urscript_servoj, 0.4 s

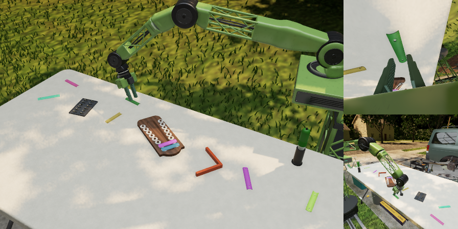R joints -8 77 57 12 69 20, 1000 176 22, -40 14 -91, -32 -95 0, 29. Torso joints 791. Base. Camera 236 1655 1123, 28 -76 -59, -94 -35 1
servoj([-0.1368, 1.3362, 1.0026, 0.2021, 1.2030, 0.3528])
rq_move(183)
set_torso([0.791])
set_base([0.000, 0.000, 0.0000])

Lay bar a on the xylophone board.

servoj([-0.1363, 1.3435, 1.0014, 0.2019, 1.1972, 0.3521])
set_base([0.000, 0.000, -0.0004])
